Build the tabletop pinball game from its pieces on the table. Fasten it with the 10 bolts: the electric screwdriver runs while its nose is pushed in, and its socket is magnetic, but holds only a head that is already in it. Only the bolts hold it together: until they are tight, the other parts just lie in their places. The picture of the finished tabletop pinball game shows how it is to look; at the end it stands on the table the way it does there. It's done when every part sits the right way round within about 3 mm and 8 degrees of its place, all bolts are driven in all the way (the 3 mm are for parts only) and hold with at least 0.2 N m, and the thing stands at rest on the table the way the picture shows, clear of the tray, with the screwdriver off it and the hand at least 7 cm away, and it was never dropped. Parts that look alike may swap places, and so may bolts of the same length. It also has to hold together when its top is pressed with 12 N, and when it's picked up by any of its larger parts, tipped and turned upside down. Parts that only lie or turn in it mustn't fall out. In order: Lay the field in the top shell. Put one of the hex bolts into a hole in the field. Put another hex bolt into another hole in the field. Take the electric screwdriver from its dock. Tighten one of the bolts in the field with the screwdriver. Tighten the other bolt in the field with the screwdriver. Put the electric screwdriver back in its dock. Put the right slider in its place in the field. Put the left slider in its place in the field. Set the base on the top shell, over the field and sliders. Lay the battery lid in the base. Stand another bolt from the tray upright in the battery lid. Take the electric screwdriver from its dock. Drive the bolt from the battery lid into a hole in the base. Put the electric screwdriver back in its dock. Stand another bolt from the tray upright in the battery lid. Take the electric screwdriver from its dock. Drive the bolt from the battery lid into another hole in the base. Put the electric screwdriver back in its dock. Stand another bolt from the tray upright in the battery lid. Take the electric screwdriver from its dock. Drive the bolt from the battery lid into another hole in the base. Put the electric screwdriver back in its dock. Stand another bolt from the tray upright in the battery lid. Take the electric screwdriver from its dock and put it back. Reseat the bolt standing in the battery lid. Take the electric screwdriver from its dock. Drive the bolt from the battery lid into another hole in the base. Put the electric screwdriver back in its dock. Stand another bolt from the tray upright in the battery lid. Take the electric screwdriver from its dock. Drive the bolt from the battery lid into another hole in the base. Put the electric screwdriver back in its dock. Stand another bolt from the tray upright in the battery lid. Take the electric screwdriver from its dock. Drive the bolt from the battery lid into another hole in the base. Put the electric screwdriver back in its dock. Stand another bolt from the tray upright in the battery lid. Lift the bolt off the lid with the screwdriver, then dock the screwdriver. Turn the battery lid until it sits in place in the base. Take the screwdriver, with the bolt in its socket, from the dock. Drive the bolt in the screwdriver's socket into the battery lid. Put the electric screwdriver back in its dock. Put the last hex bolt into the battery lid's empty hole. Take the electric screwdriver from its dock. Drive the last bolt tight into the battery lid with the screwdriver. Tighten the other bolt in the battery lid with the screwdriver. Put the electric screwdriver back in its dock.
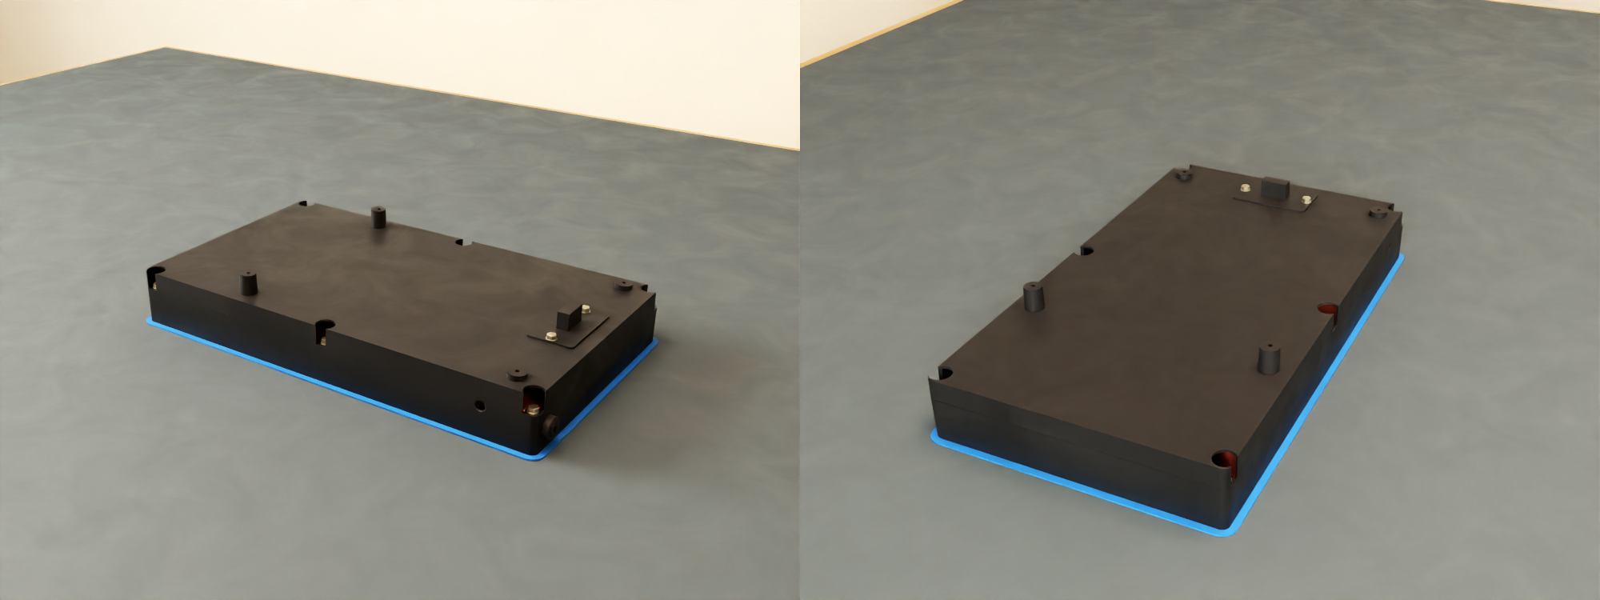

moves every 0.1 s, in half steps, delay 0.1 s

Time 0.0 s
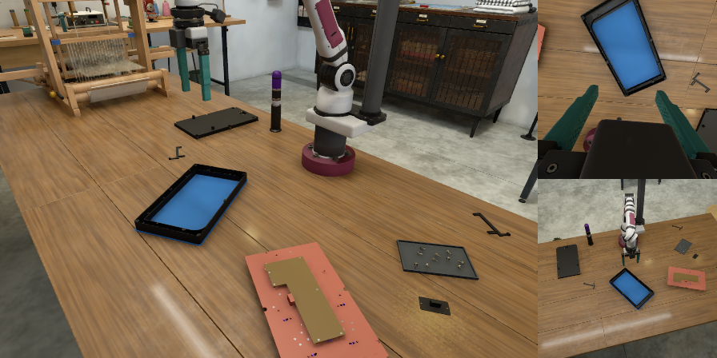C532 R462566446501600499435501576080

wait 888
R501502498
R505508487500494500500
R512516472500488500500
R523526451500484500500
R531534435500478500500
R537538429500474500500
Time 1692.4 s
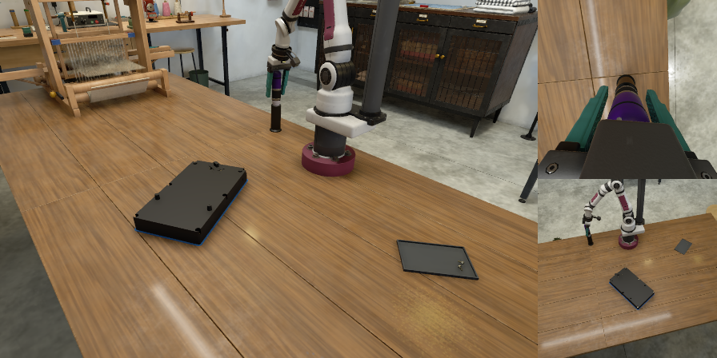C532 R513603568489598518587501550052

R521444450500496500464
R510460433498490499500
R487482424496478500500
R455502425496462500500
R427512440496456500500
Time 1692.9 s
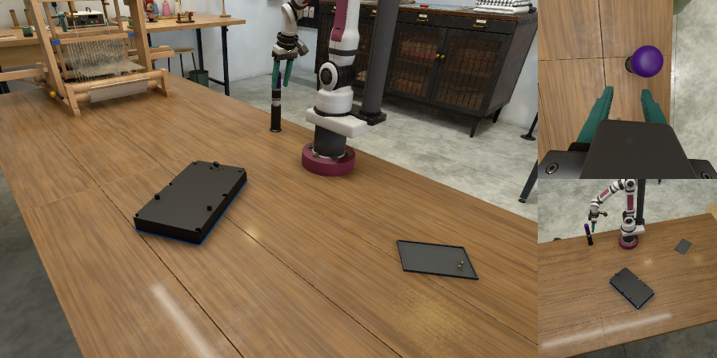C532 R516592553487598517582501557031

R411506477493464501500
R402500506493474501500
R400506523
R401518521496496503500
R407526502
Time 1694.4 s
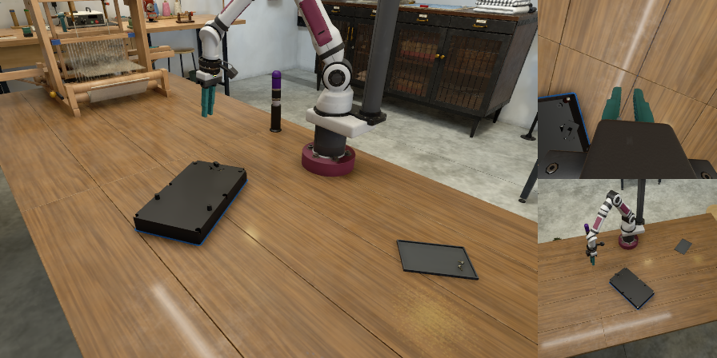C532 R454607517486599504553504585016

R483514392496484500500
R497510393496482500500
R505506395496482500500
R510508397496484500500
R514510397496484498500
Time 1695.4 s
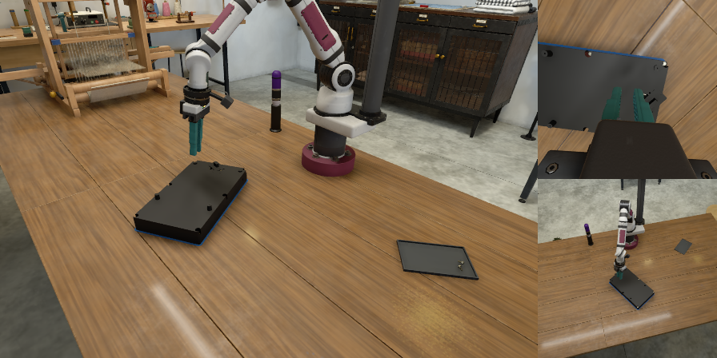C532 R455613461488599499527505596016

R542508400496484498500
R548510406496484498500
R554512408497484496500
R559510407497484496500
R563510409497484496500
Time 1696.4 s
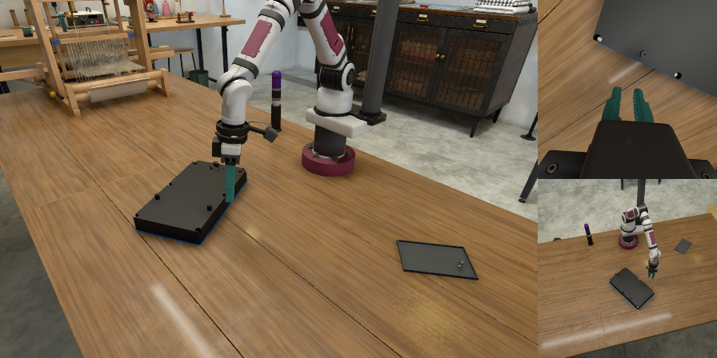C532 R484617412492600496498504600016

R584506433500484496500
R591508437500484496500
R595510443499486497500
R594510447499486497500
R597510451500484496500
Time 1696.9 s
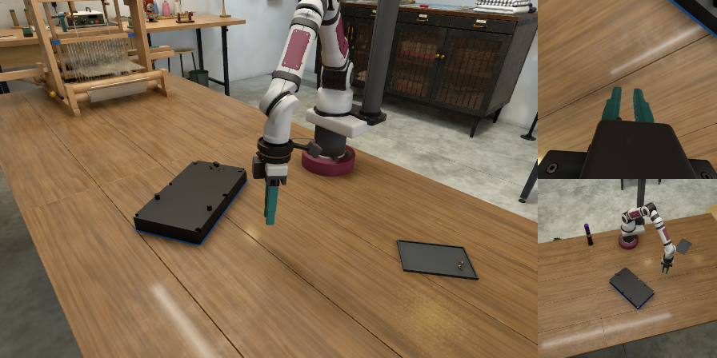C532 R507619395494600496485503599016

R596508457500484496500
R598506463500484496500
R601506464500486496500
R603508465499486497500
R602510472499484497500
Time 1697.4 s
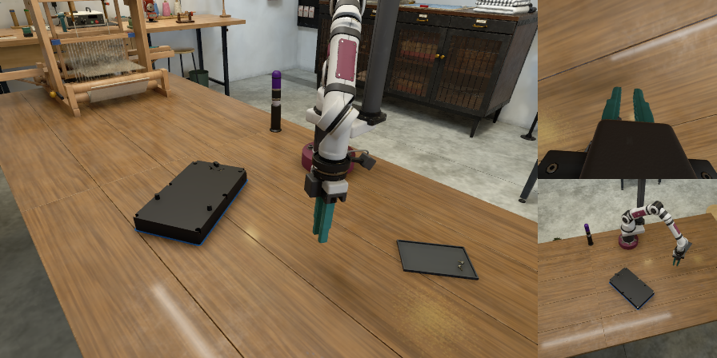C532 R533621384497600496472502596016

R604512477500484496500
R607514481500486496500
R608514483502486496500
R609514489502484496500
R608512495499484497500
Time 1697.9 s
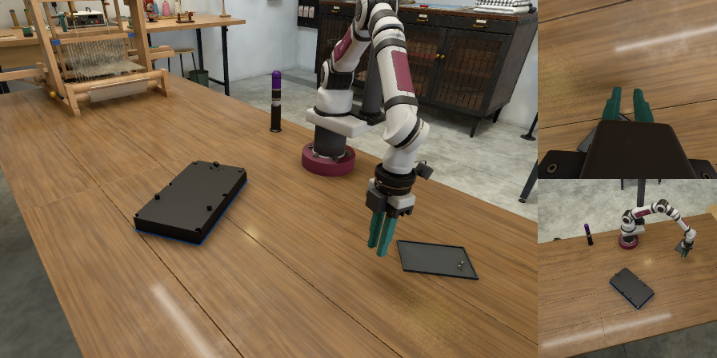C532 R561624378498600497459502591016

R608510504499486497500
R607508510502486496500
R608510513502484496500
R604512515502486496500
R597516521501486498500
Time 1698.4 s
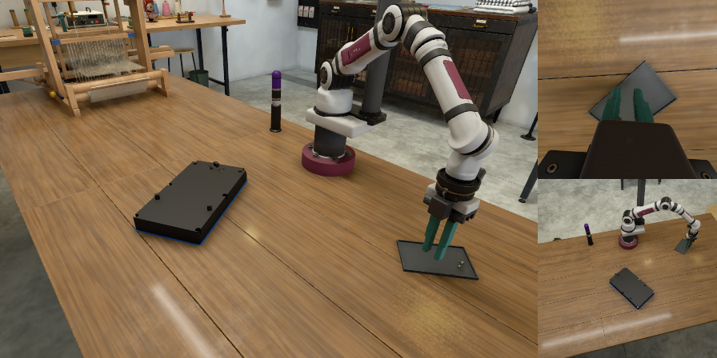C532 R590626378499600498446501584016

R579520521501488498500
R550530512
R523532507501498498500
R508518502
hold
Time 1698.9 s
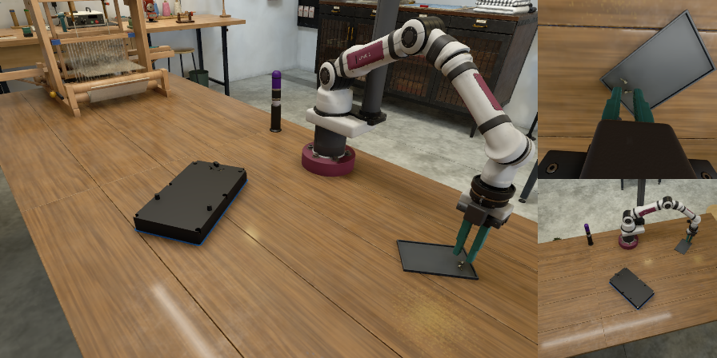C532 R607633382500600500440500580016

hold
hold
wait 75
R500502500
R499512502
R499524502
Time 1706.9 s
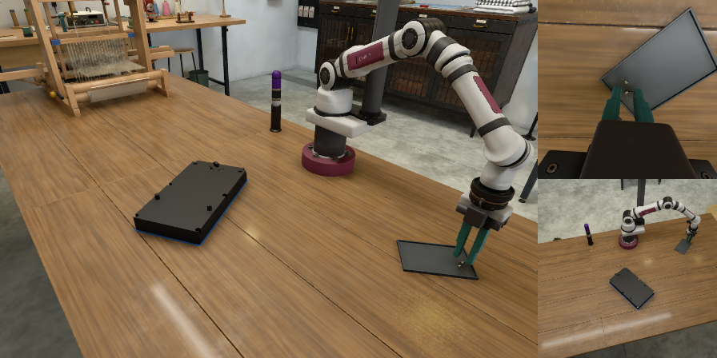C532 R607634382500600500440500580016

R499524502
R499516502
hold
R500502500
hold
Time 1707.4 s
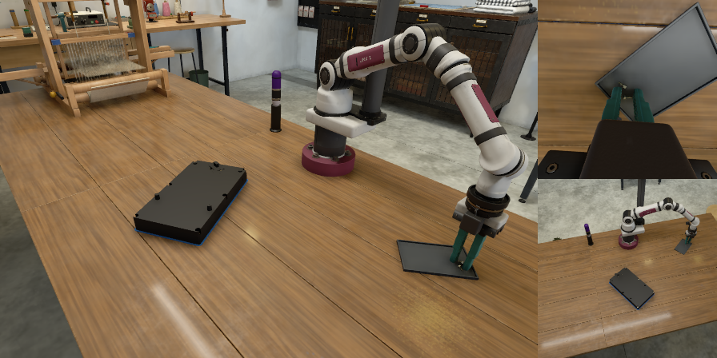C532 R607638383500600500440501580016

hold
R500502500500500500497
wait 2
R500502500500500500497
hold
R499502502500500500497
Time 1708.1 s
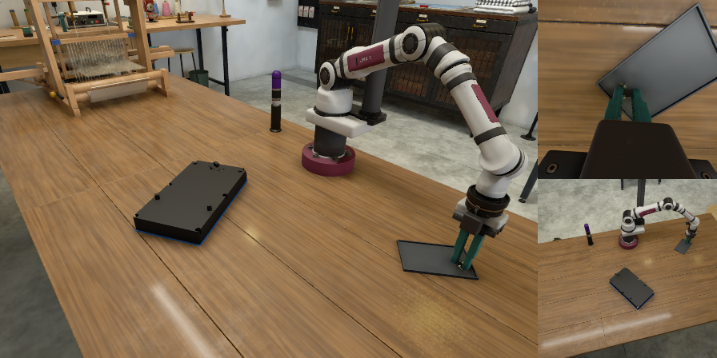C532 R607638383500600499440501580012

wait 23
R500498500
R500486500
R496476503
R485478512
R476488521
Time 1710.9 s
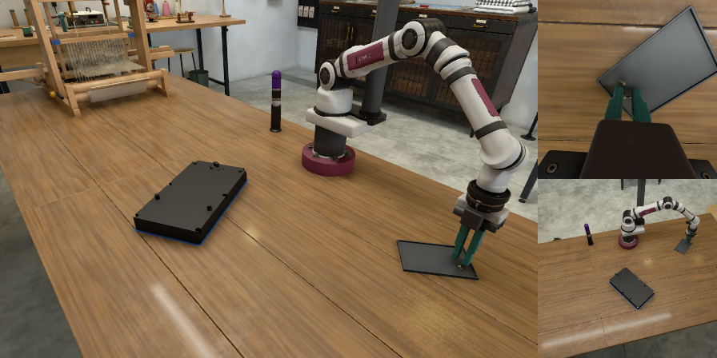C532 R606635383501600499440501580012

R479508519
R489522512
R495522506
R497516501
hold
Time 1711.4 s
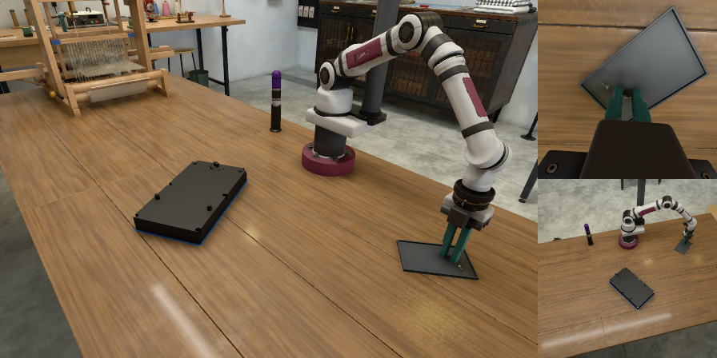C532 R602638387501600499440501580012

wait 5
R500502500500500500506
hold
hold
hold
hold
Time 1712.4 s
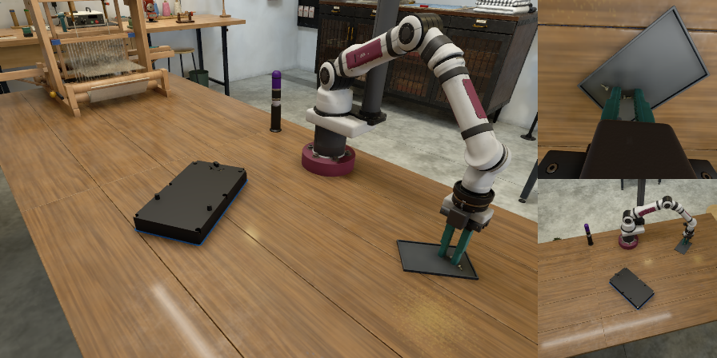C532 R602638387500600499440501580017

hold
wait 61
R501494503
R501480503500498500500
R502472501500486500493
R503476495497466501500
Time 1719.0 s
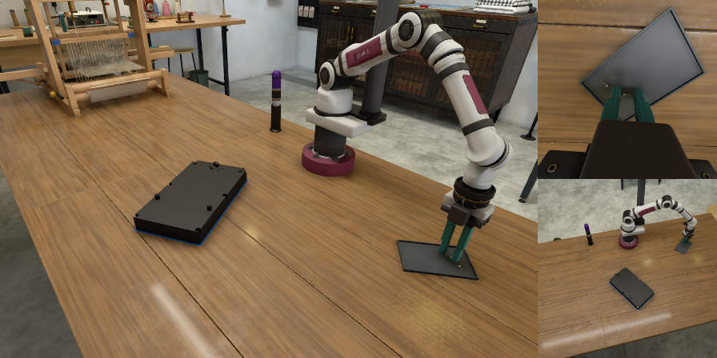C532 R602635387501600499438501579018

R505484491496450503500
R505488491496440503500
R504490488495438502500
R504490488495438502500
R505488489495438502500
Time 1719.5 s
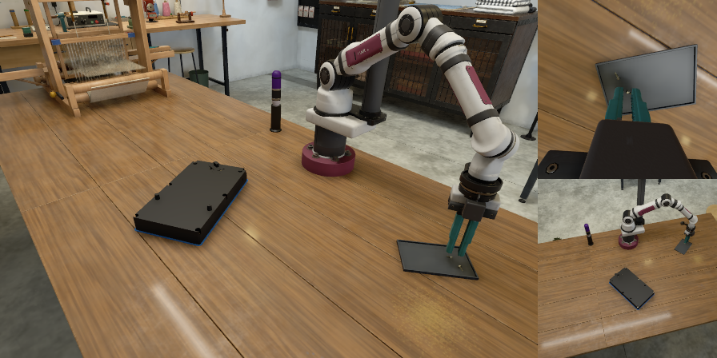C532 R603631384500600495408502539011

R505488489495438502500
R505492489496440503500
R503500490497444501500
R503512495497460501500
R500526500497482501500
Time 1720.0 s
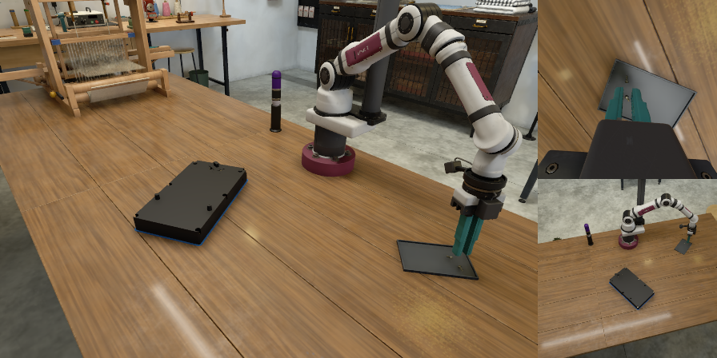C532 R604630381503600492401501484011

R501524503
R500512500
hold
R500500500
hold
hold
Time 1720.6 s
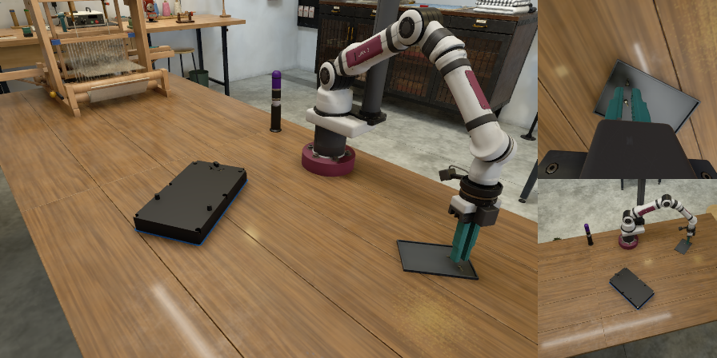C532 R604634381503600492402501480011

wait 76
R501510498
R501520498500498500500
R500520500
R500516500
hold
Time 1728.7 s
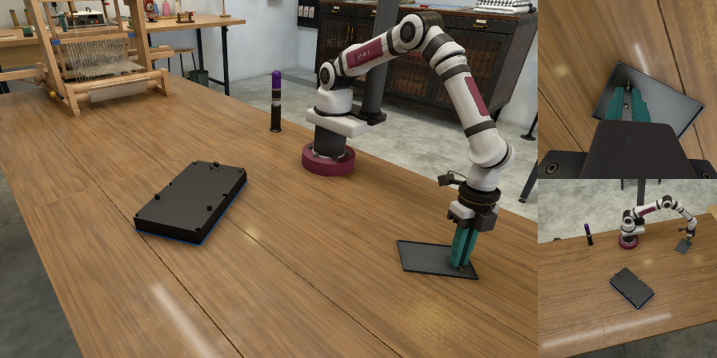C532 R604637381503600492402501479011

hold
hold
R500500500500500500489
hold
hold
hold
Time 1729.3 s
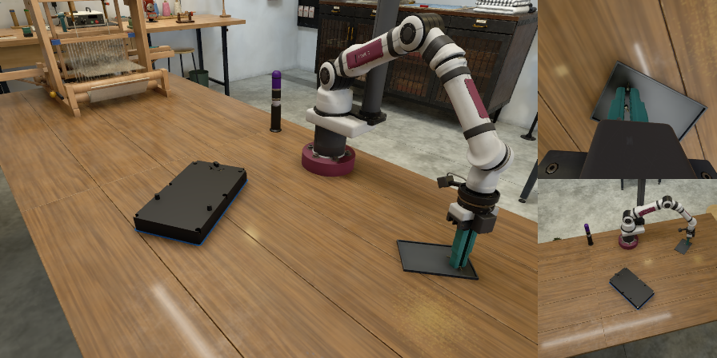C532 R604638381503600492402501479006

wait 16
R498494499
R497478501
R480468499503500504500
R447468498506500510500
R420472497510502516500
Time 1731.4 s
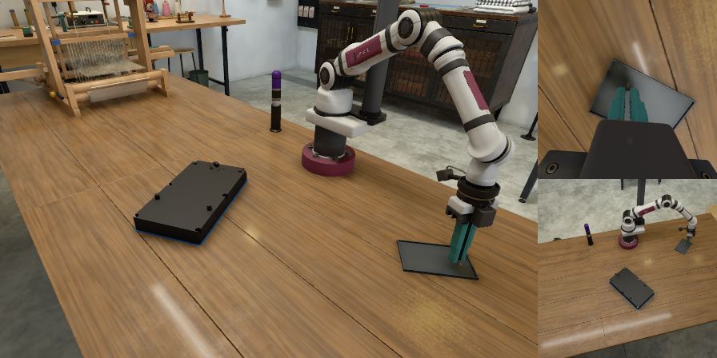C532 R601633381501600493402499479006

R406478499512502520500
R399482500513502522500
R395484502513502522500
R394486509516502522500
R394488518517502520500
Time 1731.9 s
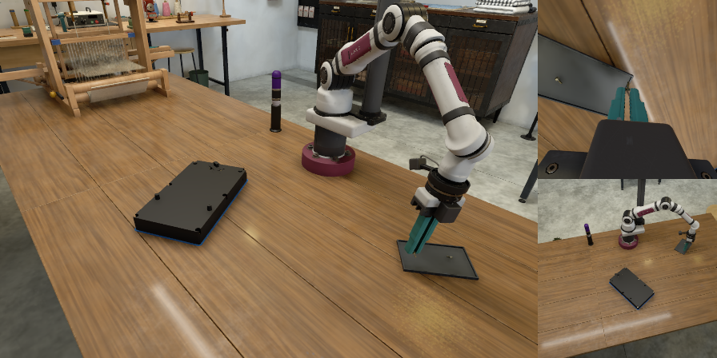C532 R575627381484599504403486480006

R394490522517500520500
R397488526519500519500
R398488528520502517500
R399488531520502517500
R401488535520502517500
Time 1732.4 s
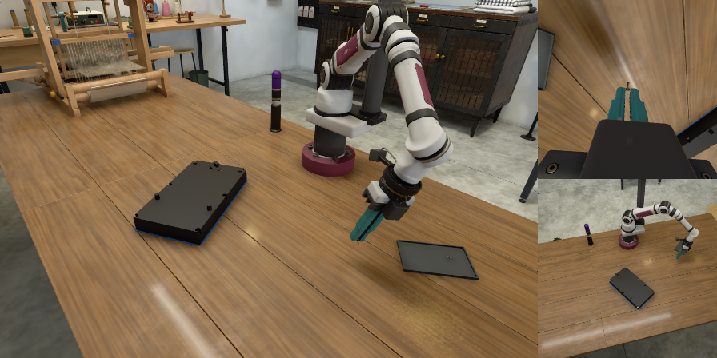C532 R547623388470593520406475478006

R406490539521500515500
R407492545522500514500
R405488546524502515500
R406486548525502513500
R414488555524502510500
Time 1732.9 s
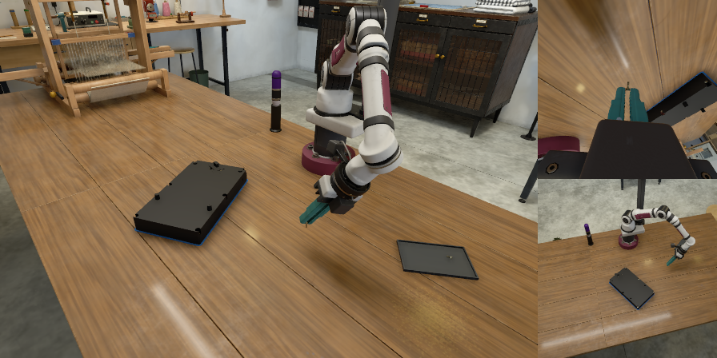C532 R521620399460583539409469473006

R417490561524500510500
R419492566527500509500
R420494569528502507500
R423492575527502505500
R426490579527500505500
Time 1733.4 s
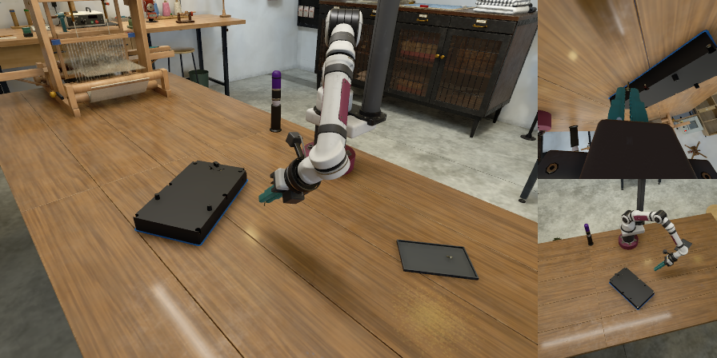C532 R499618417457570557410470468006

R431488582528500503500
R436490582529500501500
R441494580530502499500
R445496582530502499500
R445494586529500497500
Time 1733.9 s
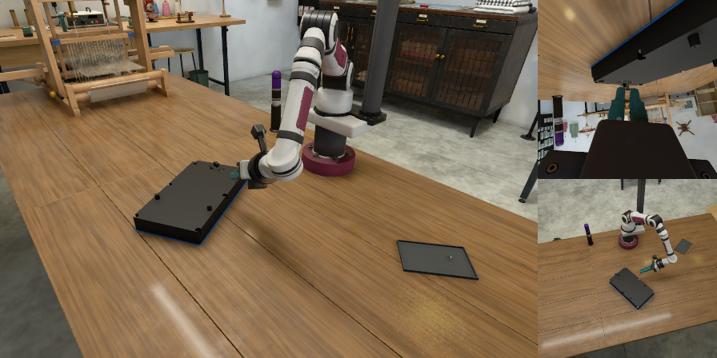C532 R481615439458553573410479463006

R447490590530500495500
R454488593529502492500
R464494592527500491500
R472510580524500492500
R482524558519500494500
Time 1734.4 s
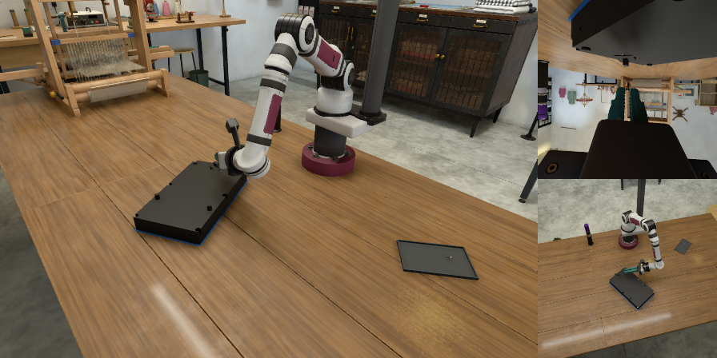C532 R469614463461536585409495460006

R490534529
R496532507
R499518502
R500506500
hold
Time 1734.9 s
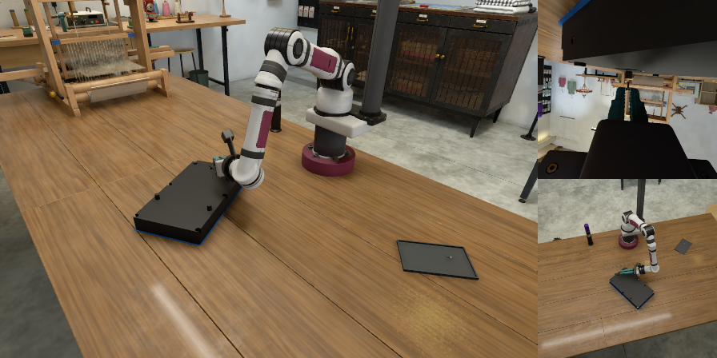C532 R467620469462532587408500460006

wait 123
R500502500
R504512502
R505518503
R504516502
R501514503
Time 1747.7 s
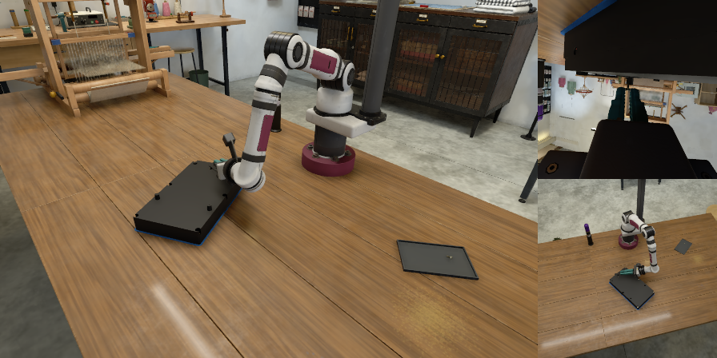C532 R468623469462532587408500460006

R501510503
R500506500
hold
hold
hold
R503500499
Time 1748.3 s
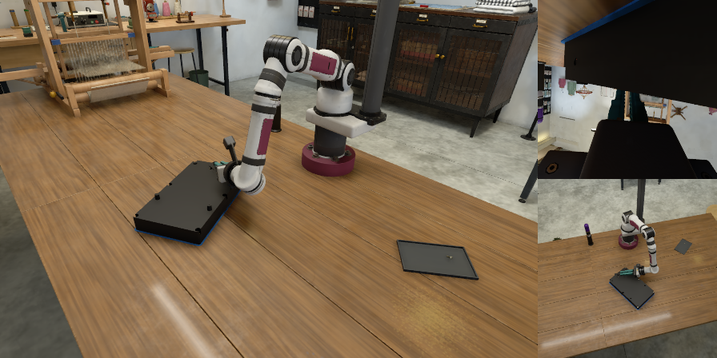C532 R468625469462532587408500460006

hold
R501500503
R499500502
R496500500
R496500498
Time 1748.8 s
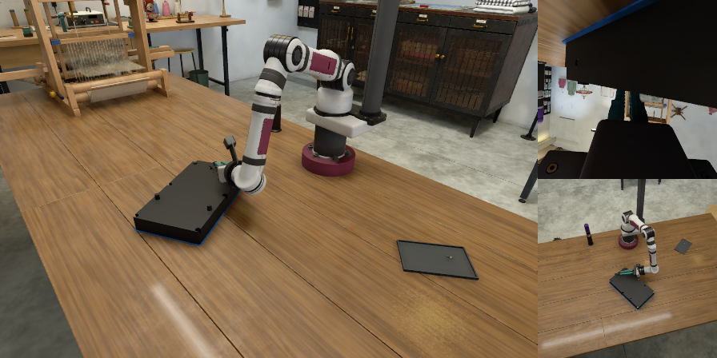C532 R468625469462532587408500460006

R499500497
R503500499
hold
hold
hold
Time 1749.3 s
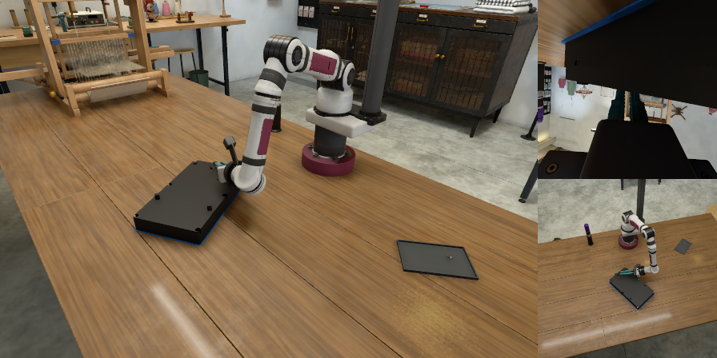C532 R468625469462532587408500460006

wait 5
R498500499
R496502498
R496504498
R498504499
hold
hold
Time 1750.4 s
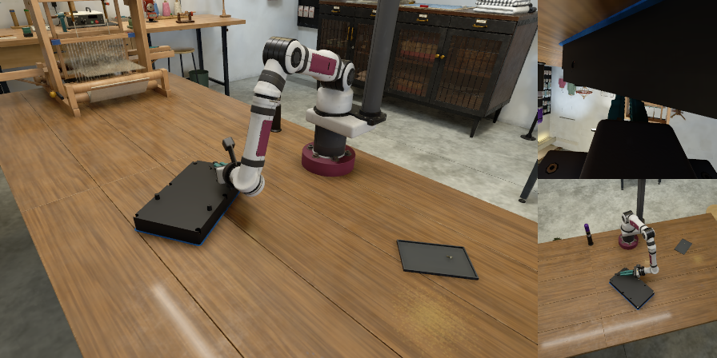C532 R467625469462532587408500460006

hold
hold
hold
hold
hold
hold
R500500500500500500515
R500500500500500500504
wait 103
R501496494
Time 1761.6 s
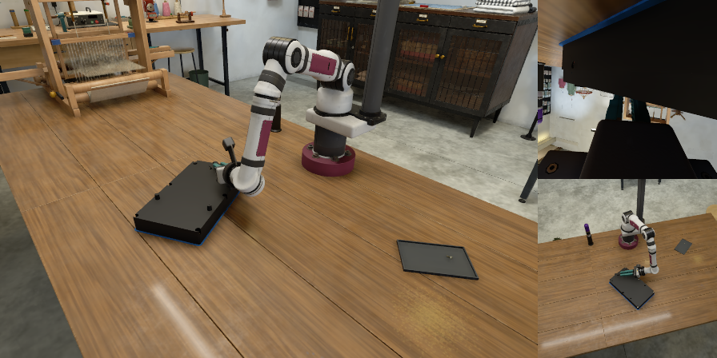C532 R467625469462532587408500460010

R506486483
R510468480500502500500
R511448488498504499500
R515446514491518504500
R525460549481538511540
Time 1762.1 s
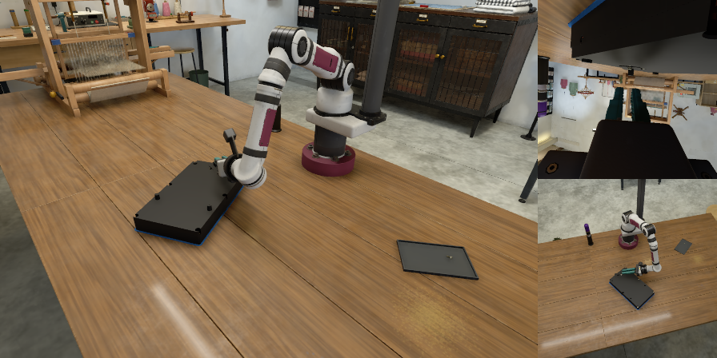C532 R470617466464534587407499462010

R529474571475552514540
R532482577472558515540
R535486576471558517536
R534486574475558519500
R535484572476560521500
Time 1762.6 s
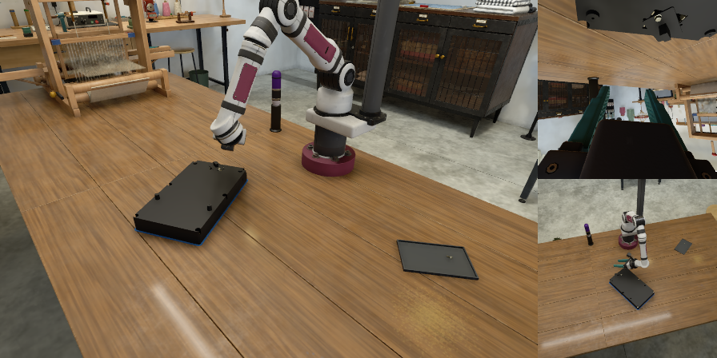C532 R478611485500554584402482512055

R537484568476560521500
R539486565477558522500
R538484562481558524500
R539484560482558527500
R540486559482558527500
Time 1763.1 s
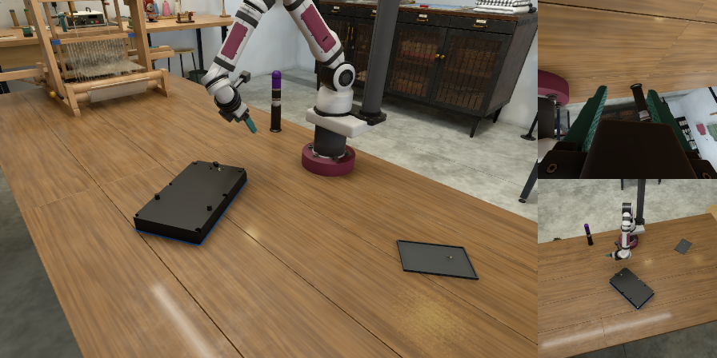C532 R489607504527574562430471565056

R537488559484558528500
R535488559485558528500
R531484558488556528500
R530480560490556529500
R530480560493558530500
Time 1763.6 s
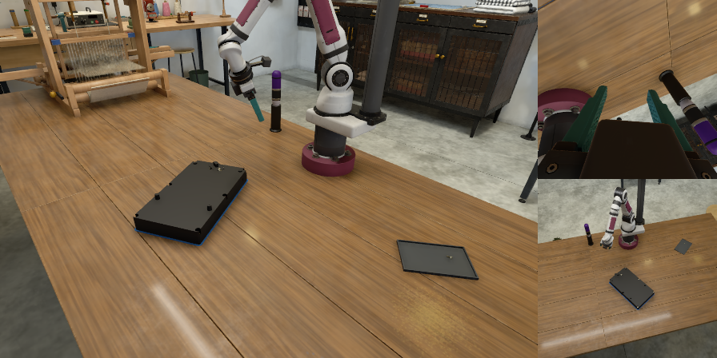C532 R499603520530590532482472594056

R530480560495558531500
R532478561495558531500
R534476565498558530500
R532474568500558531500
R532474573502556530500
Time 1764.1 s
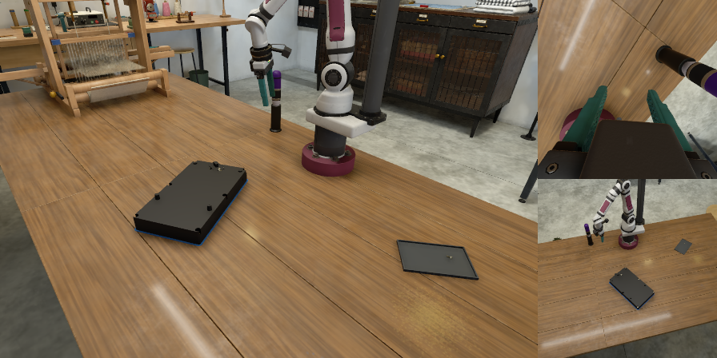C532 R508597536513598513541482590056

R536472575505556530500
R538470576507558530500
R531478576506554528500
R520494575507544522500
R504518567507528513500
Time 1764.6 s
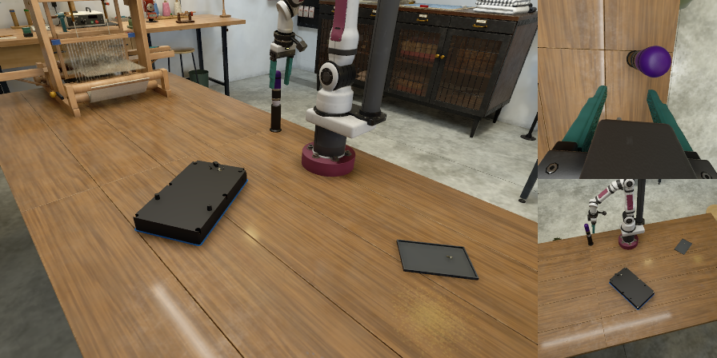C532 R516591555491599514582499557056

R489542553504512505500
R484548539
R488544528
R491538518
R493532514
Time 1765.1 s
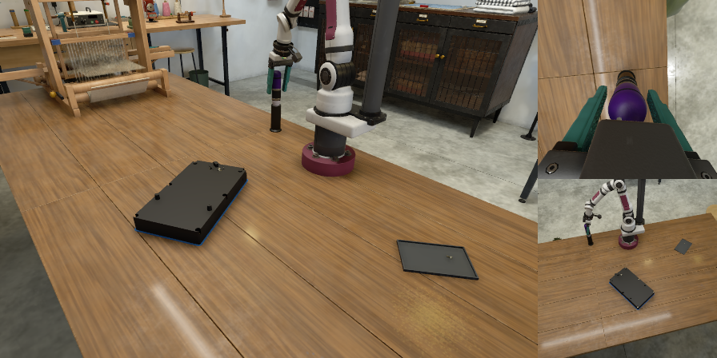C532 R514602567489598516587501550056

R497522510
R500508504502500501460
R500502500500500500460
R500500500500500500460
R500500500500500500460
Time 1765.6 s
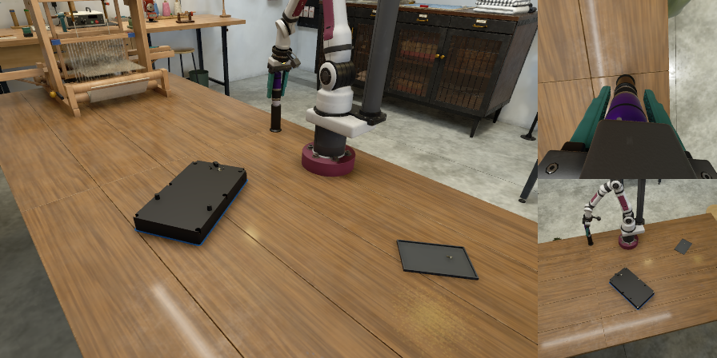C532 R513605568489598517587501550039

R502500501500500500465
hold
R502500501
hold
hold
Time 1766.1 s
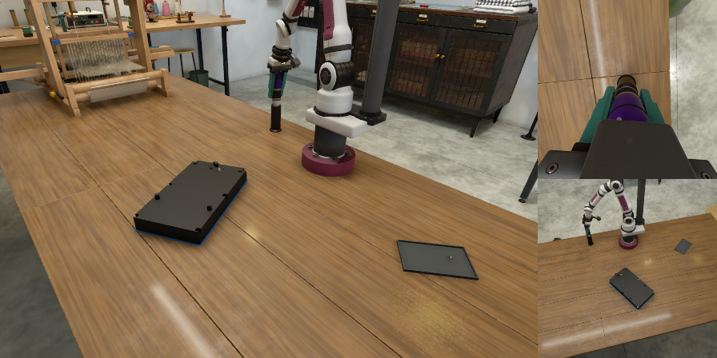C532 R513605568488598517587502550034

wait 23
R502492501
R502478501
R500458500
R497434501
R497422501
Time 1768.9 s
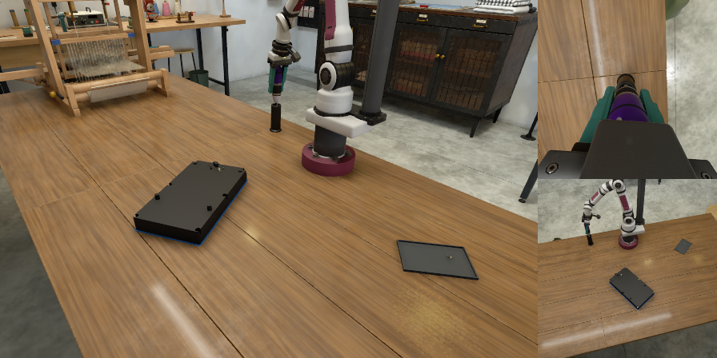C532 R513599568489598517587501550034

R499418502
R499422502
R498428499
R494436495500496500500
R487442491500490500500
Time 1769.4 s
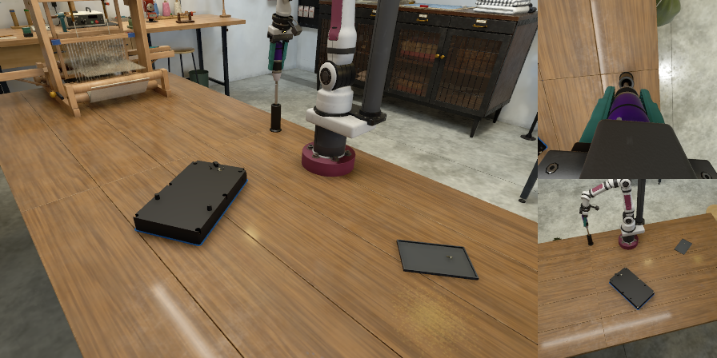C532 R513578568489598517587501550034

R472460476500476500500
R449488451500454500500
R432506431500440500500
R429512423499436502500
R433510421497436501500
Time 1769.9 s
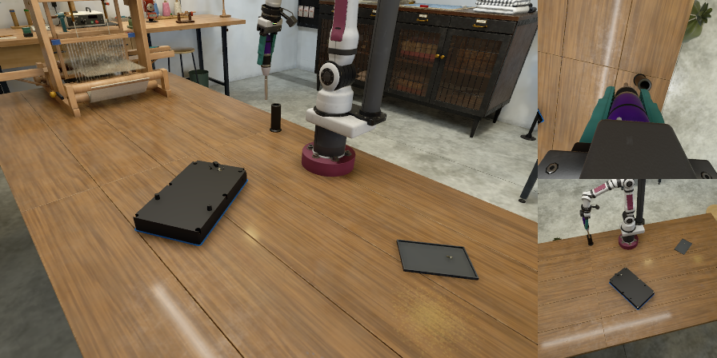C532 R500573556484598513563500578034

R437510416497436501500
R444512413496438503500
R448512408496438503500
R452510406497436501500
R458510407497438501500
